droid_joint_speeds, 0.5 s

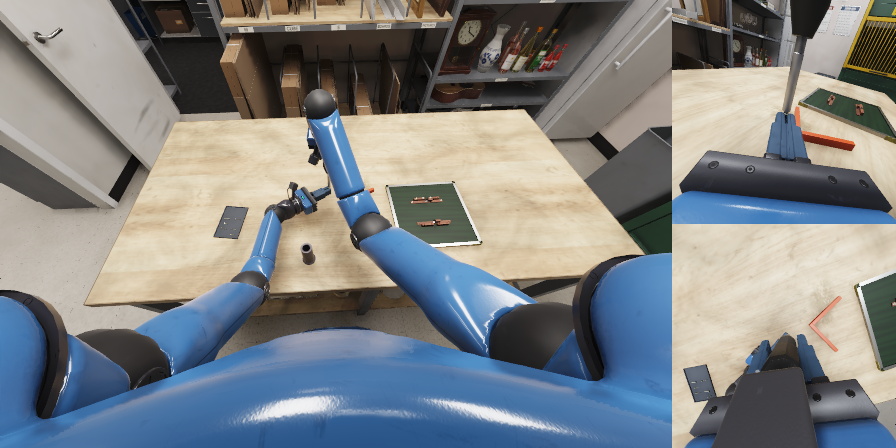R joints -23 47 79 -11 -109 27, 680 -7 255, 34 -6 -94, -17 -99 0, 37. L joints -3 23 53 95 -57 76, 670 -1 83, 50 -86 -7, -86 -50 0, 2. Torso joints 623. Base. Camera 99 -4 773, 52 -3 -86, -6 -100 0

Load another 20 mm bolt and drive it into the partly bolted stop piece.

[-0.01, 0.00, -0.02, 0.00, 0.01, 0.01, 0.71, 0.00, 0.00, 0.00, 0.00, 0.00, 0.00, 1.00, 0.000, 0.000, 0.000, 0.000]
